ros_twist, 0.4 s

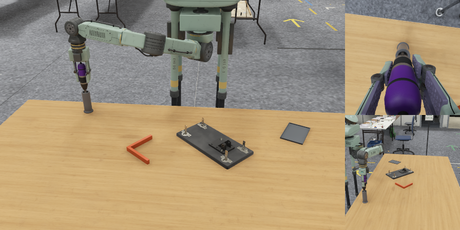R 448 -546 184, -3 -1 -100, -10 99 -1, 36. Base. Camera 1822 23 788, -86 -9 -50, -10 100 -1

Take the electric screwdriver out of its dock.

twist: {linear: {x: -0.001, y: 0.008, z: 0.156}, angular: {x: 0.02, y: -0.04, z: 0.00}}
gripper: {position: 0.020}
cmd_vel: {linear: {x: 0.000, y: 0.000}, angular: {z: 0.000}}
